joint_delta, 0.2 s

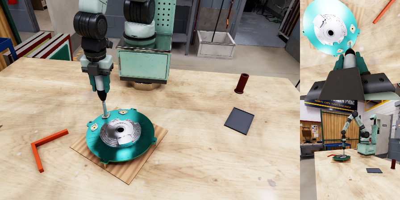R joints 13 27 -1 127 1 27 -13, 362 -119 194, -1 0 -100, -2 -100 0, 35. Camera 916 107 600, -78 -6 -62, -11 99 3

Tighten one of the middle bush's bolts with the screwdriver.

R500477499494499529500465
